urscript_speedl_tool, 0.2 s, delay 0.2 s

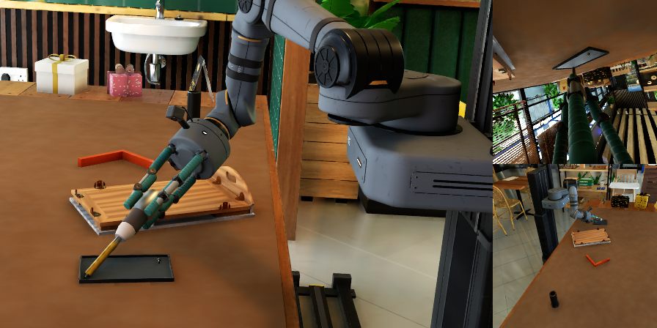R -146 449 1236, -49 47 -73, 85 44 -29, 37. Base. Camera 528, 2 28 96, 100 -6 0

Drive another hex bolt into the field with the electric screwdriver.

speedl(in_tool([0.022, 0.004, -0.052, 0.00, 0.00, 0.00]), a=5)
rq_move(216)
set_base([0.000, 0.000, 0.00])
